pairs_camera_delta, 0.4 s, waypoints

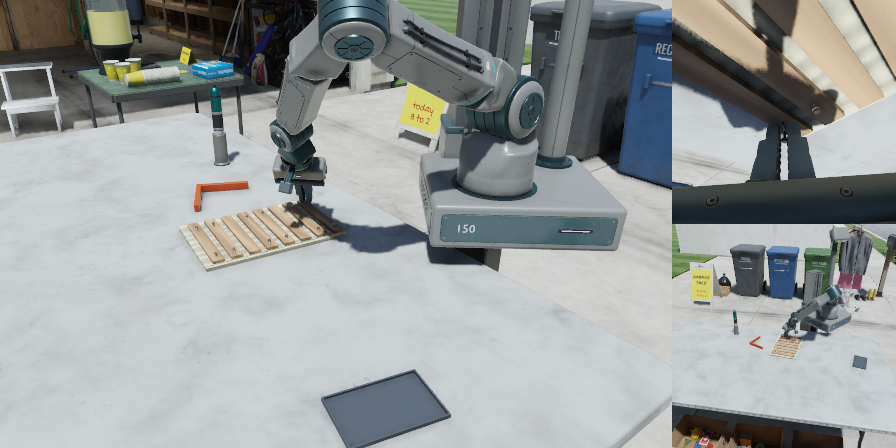R -71 -63 1285, 8 56 82, -99 -7 15, 6. Base. Camera 556, 0 -90 -44

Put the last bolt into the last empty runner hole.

position x=+0 y=+3 z=+2 rotation rx=-0.5 ry=+1.1 rz=-2.2 grip=-6 | base forward=+0 left=+0 turn_left=+0.0
